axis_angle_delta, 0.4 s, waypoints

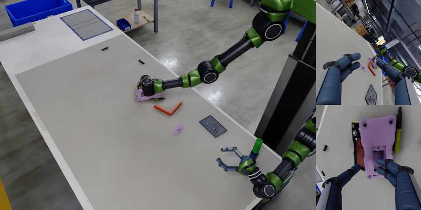R 528 -667 840, -26 -43 -86, 36 79 -50, 36, tips 0 -27 145, 12 26 146, -12 26 147. L 577 26 941, 40 -92 -1, -59 -26 76, 36, tips 0 27 146, 12 -26 147, -12 -26 146. Base. Camera 1222 373 1995, -42 -55 -73, -79 61 0

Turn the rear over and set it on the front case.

right position: -0.7 -1.4 -3.0; rotation: -0.41 0.91 -0.03 0.8; gripper: 3.6; thumb: 0.0 0.0 0.0; index: 0.0 0.0 0.0; middle: 0.0 0.0 0.0
left position: 0.0 0.0 0.0; rotation: -0.87 -0.49 -0.05 0.1; gripper: 3.6; thumb: 0.0 0.0 0.0; index: 0.0 0.0 0.0; middle: 0.0 0.1 0.0
base: 0.0 0.0 0.0
